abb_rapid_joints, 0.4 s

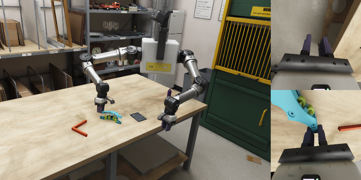R joints 61 75 -86 111 -116 65 -26, 436 -433 61, 16 -6 -99, 91 -37 17, 15. L joints 72 9 -83 59 72 -76 -4, 644 19 81, 9 -11 -99, -80 -59 -1, 27. Torso joints 311. Base. Camera 1827 -230 834, -92 3 -39, 0 100 7
T_ROB_R: MoveAbsJ [61.0,75.1,-86.2,111.0,-115.5,65.4,-26.1], vmax, fine, tool0;
T_ROB_R: g_MoveTo 14.8;
T_ROB_L: MoveAbsJ [71.7,9.3,-82.8,59.1,71.9,-76.2,-4.0], vmax, fine, tool0;
T_ROB_L: g_MoveTo 27.3;
Set_torso [310.9];
Set_base [0.0,0.0,0.0];

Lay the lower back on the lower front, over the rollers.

T_ROB_R: MoveAbsJ [60.8,75.0,-86.2,110.9,-115.7,65.1,-26.0], vmax, fine, tool0;
T_ROB_R: g_MoveTo 0.3;
